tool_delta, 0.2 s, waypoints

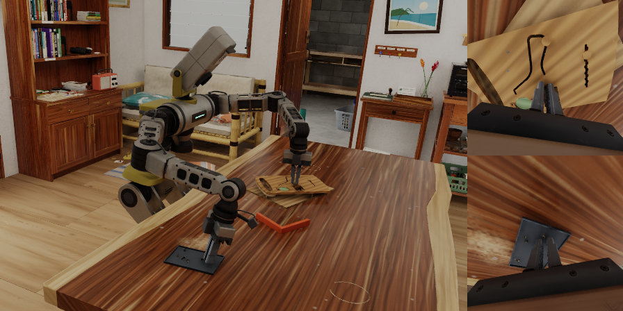R -28 647 1037, -26 96 -9, 31 -1 -95, 10. L 287 620 1601, 0 100 -5, 97 -1 -24, 6. Base. Camera 669, 2 31 95, 100 -6 0

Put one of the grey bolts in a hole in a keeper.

R502500503500500500501 L501499502500500500501 B500500500
